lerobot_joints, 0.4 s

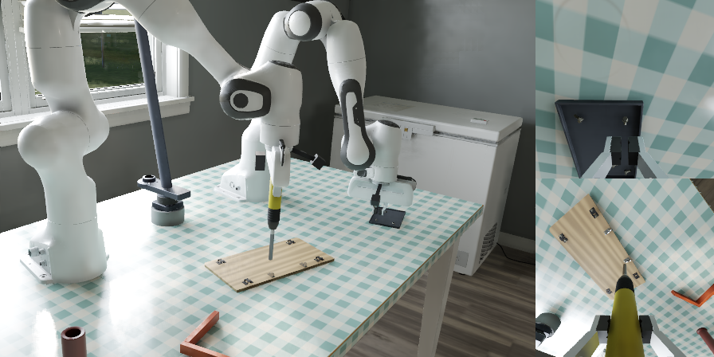R joints 25 -5 12 140 1 45 -4, 440 -77 234, 0 0 -100, 64 -77 0, 29. L joints 7 21 -14 148 23 13 77, 481 448 35, 0 0 -100, -96 -27 0, 7. Camera 1085 -1031 635, -55 78 -31, 81 59 5
{"right_j1.pos": 24.6, "right_j2.pos": -4.5, "right_j3.pos": 12.1, "right_j4.pos": 139.6, "right_j5.pos": 0.9, "right_j6.pos": 45.2, "right_j7.pos": -3.8, "right_grip.pos": 37, "left_j1.pos": 7.0, "left_j2.pos": 21.1, "left_j3.pos": -14.1, "left_j4.pos": 147.9, "left_j5.pos": 22.5, "left_j6.pos": 12.6, "left_j7.pos": 77.0, "left_grip.pos": 8}

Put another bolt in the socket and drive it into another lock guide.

{"right_j1.pos": 24.6, "right_j2.pos": -4.6, "right_j3.pos": 12.1, "right_j4.pos": 139.5, "right_j5.pos": 0.9, "right_j6.pos": 45.3, "right_j7.pos": -3.8, "right_grip.pos": 0, "left_j1.pos": 3.4, "left_j2.pos": 23.1, "left_j3.pos": -10.6, "left_j4.pos": 147.5, "left_j5.pos": 21.8, "left_j6.pos": 10.6, "left_j7.pos": 77.4, "left_grip.pos": 11}
